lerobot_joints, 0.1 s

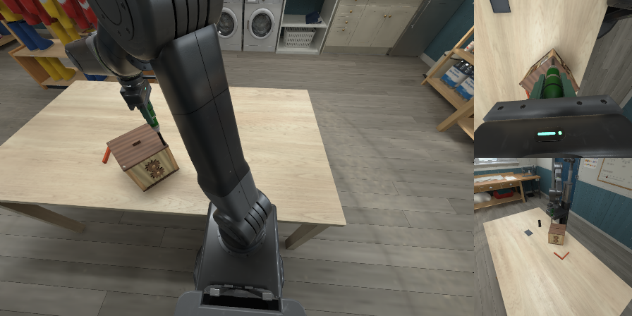R joints -56 22 84 0 74 -46, 362 338 335, 0 0 -100, -98 -21 0, 30. Torso joints 470. Base. Camera -97 6 742, 59 4 -80, 7 -100 0
{"j1.pos": -56.4, "j2.pos": 22.3, "j3.pos": 84.0, "j4.pos": 0.0, "j5.pos": 73.8, "j6.pos": -45.6, "grip.pos": 27, "t1.pos": 470.1, "forward.pos": 0.0, "left.pos": 0.0, "turn_left.pos": 0.0}

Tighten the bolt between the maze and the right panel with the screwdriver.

{"j1.pos": -56.4, "j2.pos": 22.2, "j3.pos": 83.8, "j4.pos": -0.1, "j5.pos": 74.1, "j6.pos": -45.6, "grip.pos": 13, "t1.pos": 469.8, "forward.pos": 0.0, "left.pos": -0.1, "turn_left.pos": 0.0}
